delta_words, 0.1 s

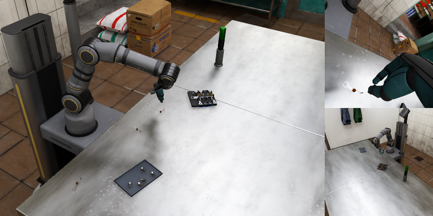R 1 875 1200, 10 99 2, -40 3 92, 0, tips 13 30 104, 13 49 105, 5 36 62. Base. Camera 949, 1 61 79, 100 -1 0

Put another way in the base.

R away 1 tipaway 0t500499500i500501500m500500500
